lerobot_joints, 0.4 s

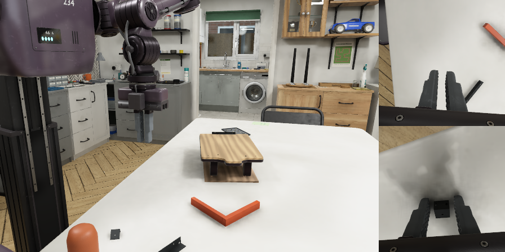R joints 77 55 -116 76 -53 1 109, 472 -399 12, 0 0 -100, -6 100 0, 32. L joints 102 12 -110 99 -70 9 102, 427 1 202, 0 0 -100, 97 25 0, 10. Torso joints 781. Base. Camera 859 -492 395, -51 83 -25, 85 52 1
{"right_j1.pos": 76.8, "right_j2.pos": 55.3, "right_j3.pos": -115.7, "right_j4.pos": 75.9, "right_j5.pos": -52.5, "right_j6.pos": 0.8, "right_j7.pos": 109.3, "right_grip.pos": 29, "left_j1.pos": 102.2, "left_j2.pos": 11.9, "left_j3.pos": -110.4, "left_j4.pos": 99.4, "left_j5.pos": -70.4, "left_j6.pos": 8.8, "left_j7.pos": 101.6, "left_grip.pos": 9, "t1.pos": 780.9, "forward.pos": 0.0, "left.pos": 0.0, "turn_left.pos": 0.0}

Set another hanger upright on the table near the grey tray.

{"right_j1.pos": 76.9, "right_j2.pos": 55.4, "right_j3.pos": -115.7, "right_j4.pos": 76.0, "right_j5.pos": -52.6, "right_j6.pos": 0.7, "right_j7.pos": 109.3, "right_grip.pos": 0, "left_j1.pos": 102.2, "left_j2.pos": 12.0, "left_j3.pos": -110.4, "left_j4.pos": 99.4, "left_j5.pos": -70.4, "left_j6.pos": 8.7, "left_j7.pos": 101.6, "left_grip.pos": 9, "t1.pos": 780.9, "forward.pos": 0.0, "left.pos": 0.0, "turn_left.pos": 0.0}
